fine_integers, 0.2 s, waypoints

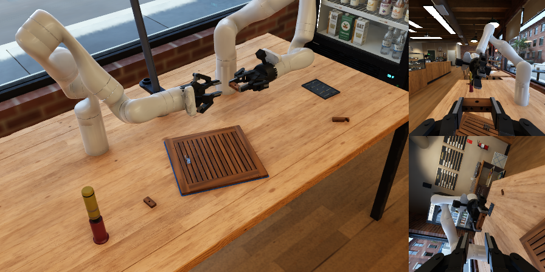R 404 -13 1058, -2 99 -16, 29 -14 -95, 27. L 411 89 1036, 0 -100 0, -100 0 0, 45. Camera 1337 -752 1770, -64 47 -61, 62 79 -4
40430,-1294,105751,-17121,-2722,-1995,2727,41134,8855,103603,12065,-12080,12042,4451

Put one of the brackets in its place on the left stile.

40605,-936,104653,-16444,-1276,-966,2726,41134,8855,103605,12054,-12074,12043,3479
